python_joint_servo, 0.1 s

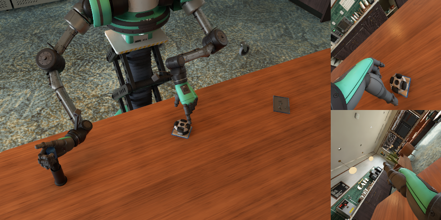R joints 26 55 -45 76 127 70 32, 575 -553 939, 97 -20 16, -22 -97 11, 0, tips 60 98 79, 22 55 85, 5 55 84, -12 51 81, -30 61 85. L joints 52 20 -65 102 16 -90 66, 497 -6 875, 0 2 -100, -100 -4 0, 71, tips 15 12 123, 16 -104 124, 7 -44 74, -10 -40 66, -21 -39 60. Torso joints 278. Base. Camera 1290 -500 1810, -63 33 -70, 44 90 2
right.servo_j([0.454, 0.965, -0.794, 1.318, 2.221, 1.217, 0.565])
right.gripper.move(0.000)
right.move_thumb(0.060, 0.098, 0.079)
right.move_index(0.022, 0.055, 0.085)
right.move_middle(0.005, 0.055, 0.084)
right.move_ring(-0.012, 0.051, 0.081)
right.move_little(-0.030, 0.061, 0.085)
left.servo_j([0.902, 0.341, -1.130, 1.781, 0.274, -1.578, 1.153])
left.gripper.move(0.071)
left.move_thumb(0.015, 0.012, 0.123)
left.move_index(0.016, -0.104, 0.124)
left.move_middle(0.007, -0.044, 0.074)
left.move_ring(-0.010, -0.040, 0.066)
left.move_little(-0.021, -0.039, 0.060)
torso.move(0.278)
base.move(0.000, 0.000, 0.000)

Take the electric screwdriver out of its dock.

right.servo_j([0.453, 0.962, -0.791, 1.319, 2.221, 1.224, 0.568])
right.move_thumb(0.058, 0.099, 0.078)
right.move_index(0.022, 0.053, 0.080)
right.move_middle(0.005, 0.053, 0.081)
right.move_ring(-0.012, 0.050, 0.078)
right.move_little(-0.030, 0.058, 0.084)
left.servo_j([0.901, 0.343, -1.130, 1.784, 0.274, -1.578, 1.154])
left.move_index(0.016, -0.106, 0.124)
left.move_ring(-0.010, -0.040, 0.065)
left.move_little(-0.021, -0.039, 0.059)
